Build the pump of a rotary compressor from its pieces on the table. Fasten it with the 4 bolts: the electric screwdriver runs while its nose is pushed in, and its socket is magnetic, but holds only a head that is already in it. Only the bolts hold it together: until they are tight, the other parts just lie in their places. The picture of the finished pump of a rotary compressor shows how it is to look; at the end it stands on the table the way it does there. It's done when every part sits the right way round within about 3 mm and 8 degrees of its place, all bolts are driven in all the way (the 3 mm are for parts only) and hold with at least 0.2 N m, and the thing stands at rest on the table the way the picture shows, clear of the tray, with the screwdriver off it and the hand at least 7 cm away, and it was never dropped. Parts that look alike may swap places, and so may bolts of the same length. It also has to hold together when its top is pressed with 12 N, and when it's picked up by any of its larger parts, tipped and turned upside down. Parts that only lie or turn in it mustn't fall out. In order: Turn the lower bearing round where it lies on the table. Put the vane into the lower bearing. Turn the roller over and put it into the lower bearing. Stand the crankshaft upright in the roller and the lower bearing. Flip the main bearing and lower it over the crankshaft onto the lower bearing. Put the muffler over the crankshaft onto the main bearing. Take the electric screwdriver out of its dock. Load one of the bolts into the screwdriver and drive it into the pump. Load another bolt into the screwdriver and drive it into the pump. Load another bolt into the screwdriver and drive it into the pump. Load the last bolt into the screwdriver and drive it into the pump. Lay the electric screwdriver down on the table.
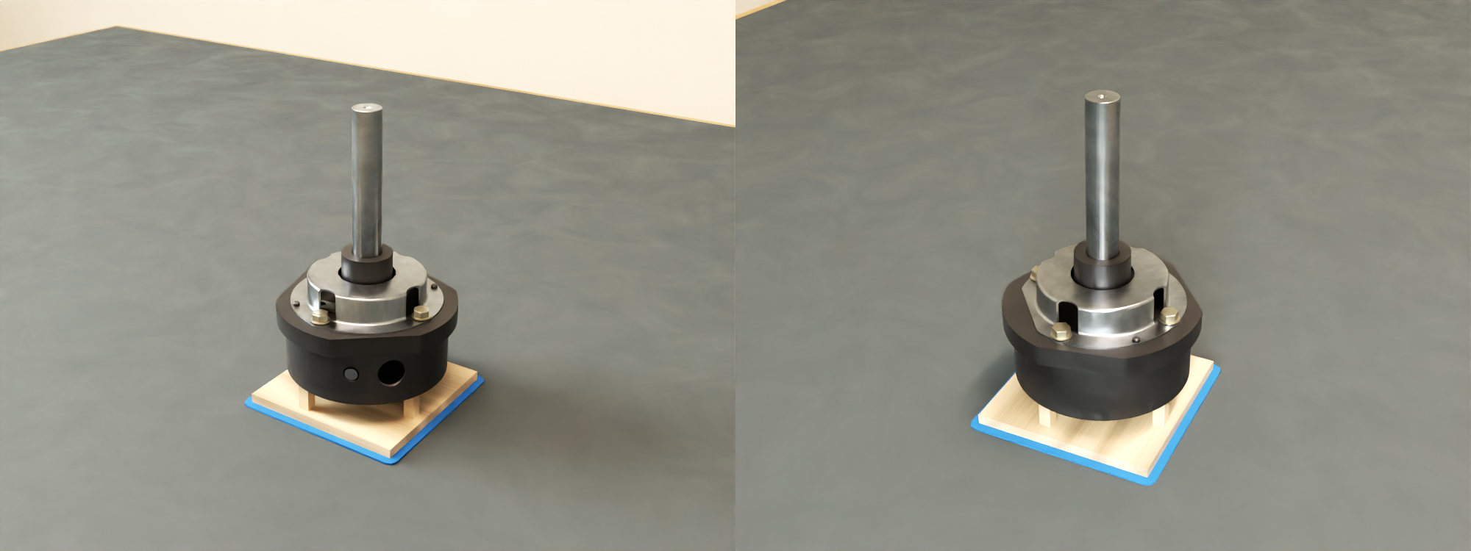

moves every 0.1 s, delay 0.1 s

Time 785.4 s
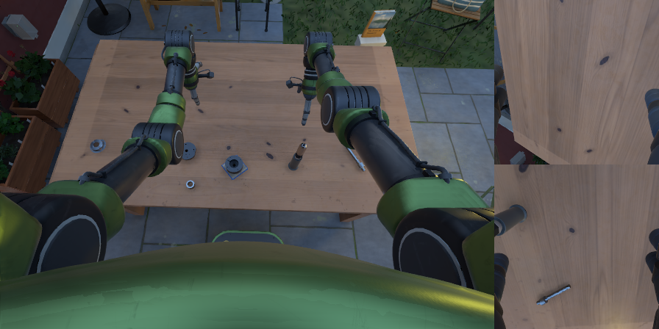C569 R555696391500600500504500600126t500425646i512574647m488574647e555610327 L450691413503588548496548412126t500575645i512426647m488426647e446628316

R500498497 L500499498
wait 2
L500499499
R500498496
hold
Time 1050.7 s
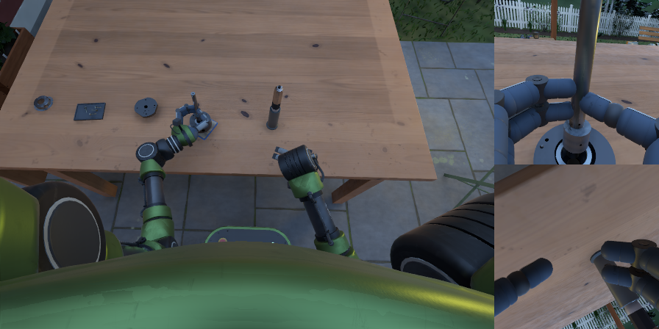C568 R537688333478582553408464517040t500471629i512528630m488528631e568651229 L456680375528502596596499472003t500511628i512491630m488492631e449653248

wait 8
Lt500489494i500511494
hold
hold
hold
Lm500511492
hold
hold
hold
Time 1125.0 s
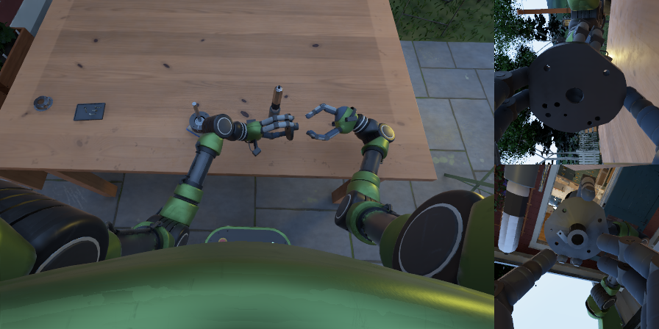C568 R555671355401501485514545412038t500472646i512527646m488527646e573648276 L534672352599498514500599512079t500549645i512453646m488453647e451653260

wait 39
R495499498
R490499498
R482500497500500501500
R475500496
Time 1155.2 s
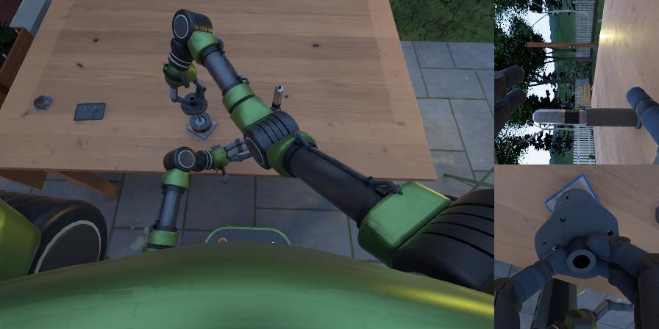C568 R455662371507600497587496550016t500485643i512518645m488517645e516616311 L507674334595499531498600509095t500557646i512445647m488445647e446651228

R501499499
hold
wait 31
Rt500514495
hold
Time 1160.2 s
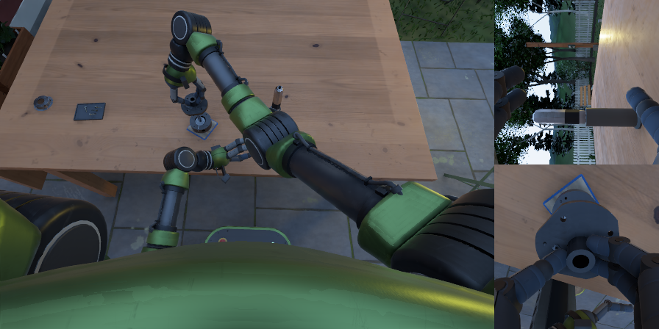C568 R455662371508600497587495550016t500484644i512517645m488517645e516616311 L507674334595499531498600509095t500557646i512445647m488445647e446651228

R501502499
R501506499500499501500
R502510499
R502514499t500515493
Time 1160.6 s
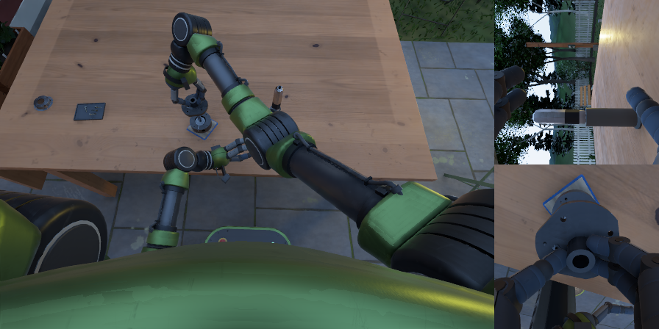C568 R455664371507600497586495550016t500484644i512517645m488517645e516616311 L507674334595499531498600509095t500557646i512445647m488445647e446651228

R501517499
R501520498
R500522499
R500523499
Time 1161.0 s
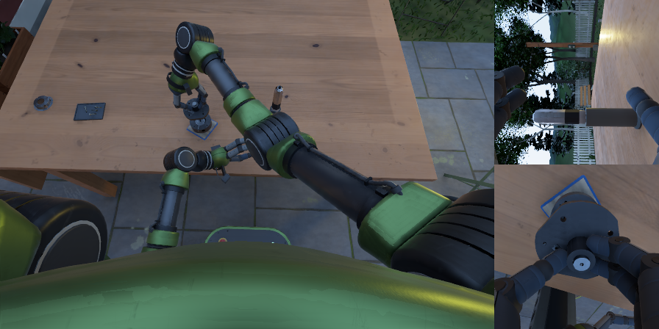C568 R455672371507600497586496551016t500485644i512517645m488517645e516616311 L507674334595499531498600509095t500557646i512445647m488445647e446651228

R500523499
R501522499
R501520499
R501517499
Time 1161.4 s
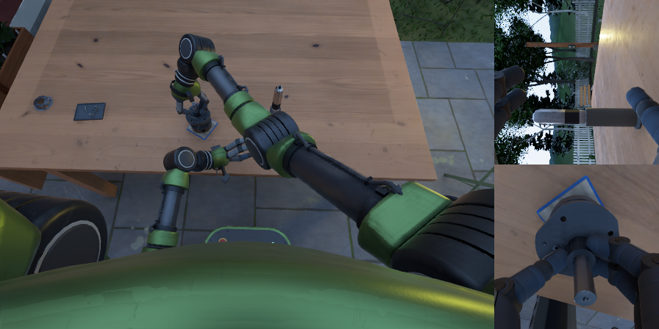C568 R455679371507600497586496551016t500485644i512517645m488517645e516616311 L507674334595499531498600509095t500557646i512445647m488445647e446651228

R501512498
R501507498
R501503499
hold
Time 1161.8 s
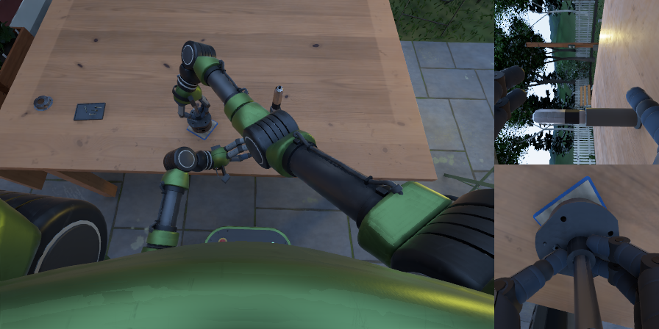C568 R455684371507600497586496550016t500485644i512517645m488517645e516615311 L507674334595499531498600509095t500557646i512445647m488445647e446651228

hold
hold
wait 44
R501498498
R501500498501499501500
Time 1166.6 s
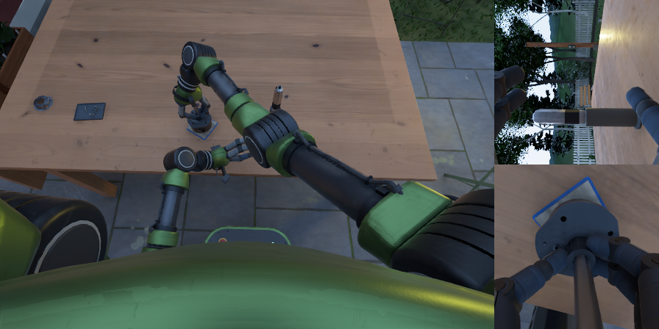C568 R455684371507600497586496550016t500485644i512517645m488517645e516615311 L507674334595499531498600509095t500557646i512445647m488445647e446651228

R501501498501498502500t500515493
R501502499
R501502499
R501503499
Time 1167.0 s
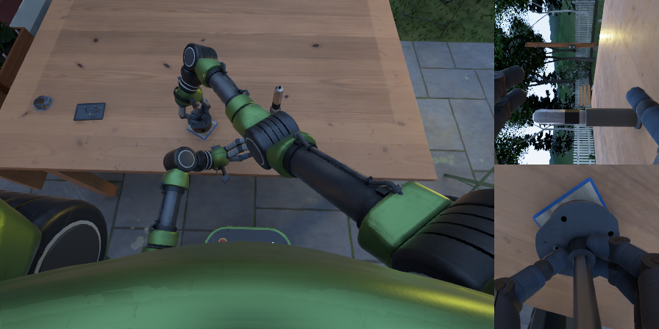C568 R455686371505600498585497552016t500485644i512517645m488517645e516616311 L507674334595499531498600509095t500557646i512445647m488445647e446651228

R501502499
R501503499
hold
R500501499500498500500
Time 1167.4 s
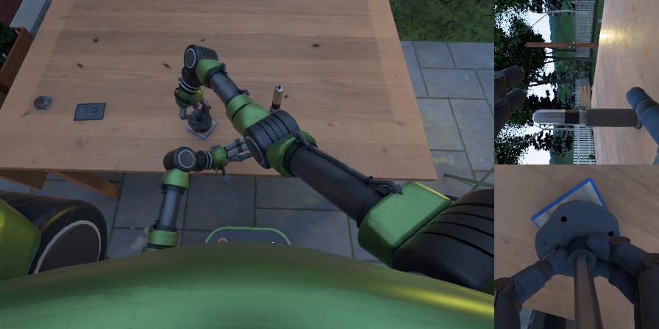C568 R455687371505600498585497552016t500485643i512518645m488518645e516616311 L506674334595499531498600509095t500557646i512445647m488445647e446651229

hold
R501501499500502500500
R501502499500504500500
R501502499500502500500
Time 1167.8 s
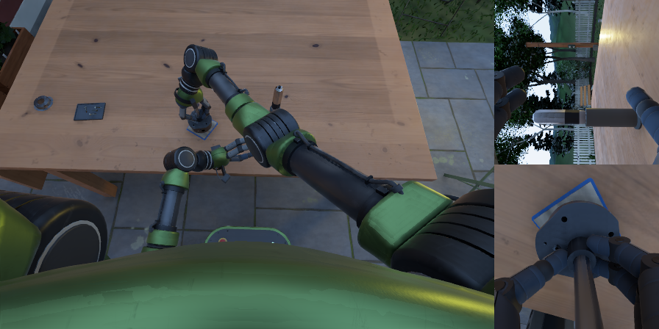C568 R455687371505600498585497552016t500485643i512518645m488518645e516615312 L506674334595499531498600509095t500557646i512445647m488445647e446651229

Ri500487496
R500501499500499500500
hold
hold
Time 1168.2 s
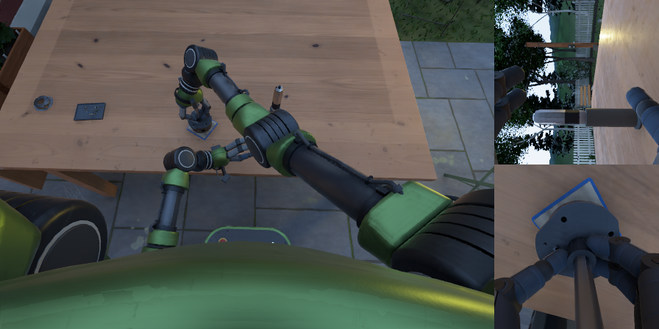C568 R455687371505600498586497552016t500485643i512518645m488518645e516615312 L506674334595499531498600509095t500557646i512445647m488445647e446651229

Rt500514494
hold
hold
hold
hold
hold
hold
hold
hold
hold
hold
hold
hold
Ri500486495
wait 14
R501502499t500508497i500492497m500492497
Rt500501500i500499500m500499500
Rt500499500i500501500m500501500
R500501499t500497500i500502500m500502500
Rt500497500i500503500m500503500
hold
Ri500502500
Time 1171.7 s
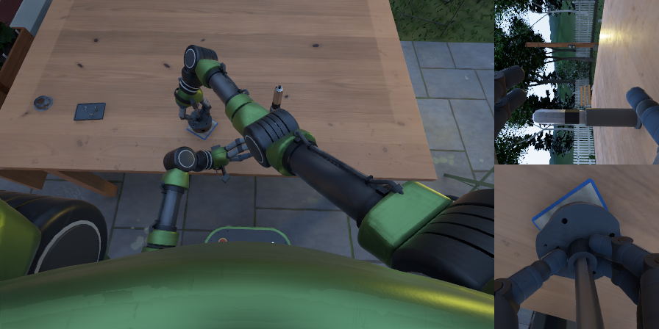C568 R455687371505600498586497552023t500482643i512521646m488522646e516615312 L506674334595499531498600509095t500557646i512445647m488445647e446651229

Rt500499500i500501500
R501499498t500493501i500505500m500505500
R501497498t500492501i500505500m500506500
R501493498t500490502i500507501m500507501
R502487499t500493501
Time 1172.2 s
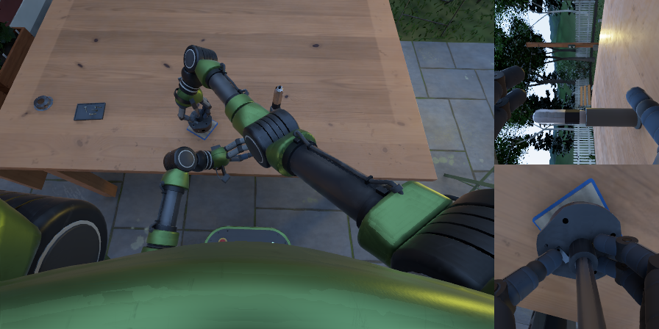C568 R455687371505600498586497551032t500476644i512525646m488526646e516615312 L507674334595499531498600509095t500557646i512445647m488445647e446651229

R502478499t500495501i500504501
R502467499t500497500
R501457499m500501500
R501449499
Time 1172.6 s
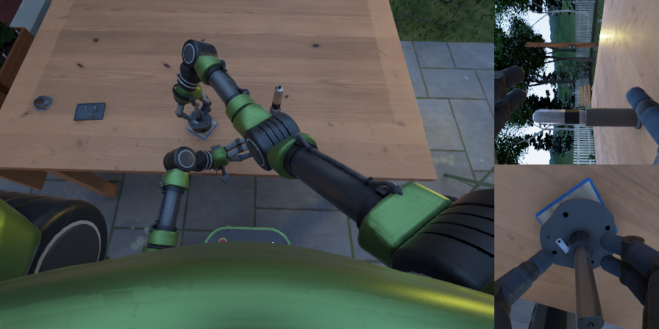C568 R455679371505600498586497551044t500469645i512530647m488530647e517617310 L507674334595499531498600509095t500557646i512445647m488445647e446651229

R501448499
R501456498
R501469498
hold
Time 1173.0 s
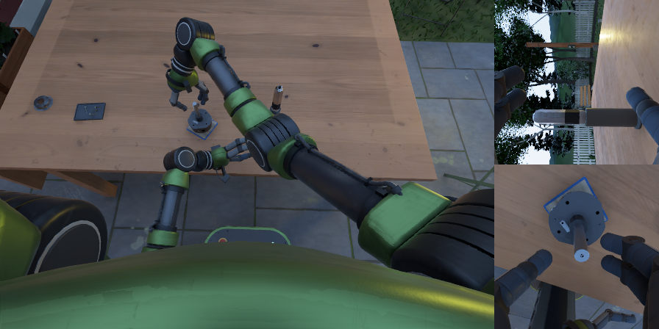C568 R455663371505600498586497552045t500468645i512530647m488531647e516617311 L507674334595499531498600509095t500557646i512445647m488445647e446651229

R501493499
hold
hold
hold
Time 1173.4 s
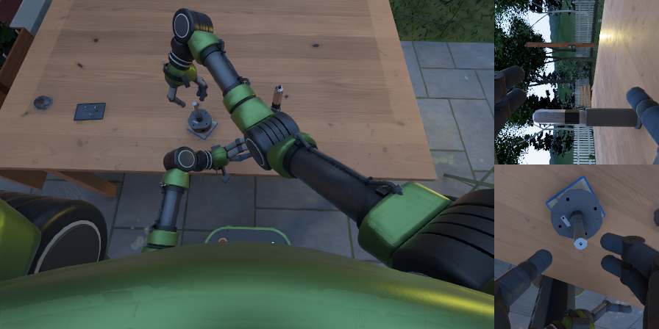C568 R455661371505600498586497552045t500468645i512530647m488531647e516616311 L507674334595499531498600509095t500557646i512445647m488445647e446651229

R501499499
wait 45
L501499499
R501497499 L501497499
R501494499 L501495499
R501492499 L501493499
R501491499 L501492499
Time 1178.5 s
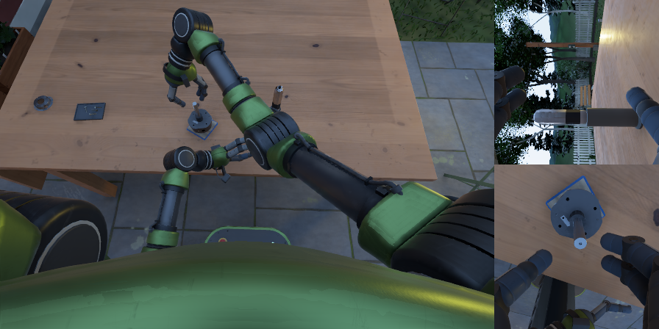C568 R455660371505600498586497552045t500468645i512530647m488531647e516616311 L507673334595499531498600509095t500557646i512445647m488445647e446651229

R501491499 L501492499
R501492499 L501492499
hold
R501497499
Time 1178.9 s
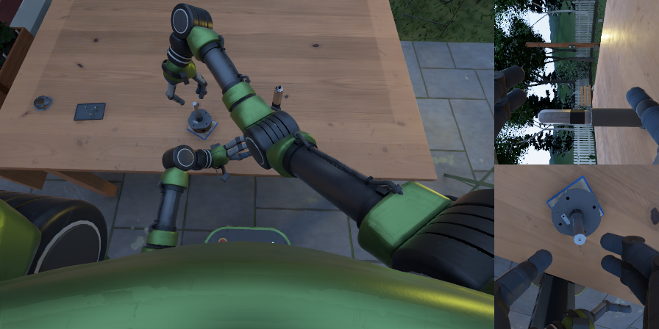C568 R455657371505600498586497551045t500468645i512530647m488531647e516616311 L507671334595499531498600509095t500557646i512445647m488445647e446651229

hold
hold
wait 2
B501502500
B504511500
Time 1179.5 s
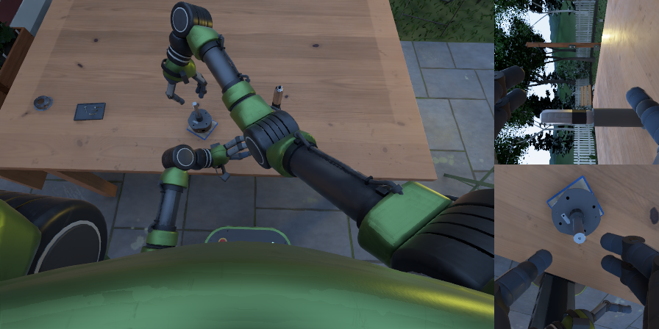C568 R455657371505600498586497552045t500468645i512530647m488531647e516616311 L507670334595499531498600509095t500557646i512445647m488445647e446651229

B509524500
B515536500
B519545500
B521553500
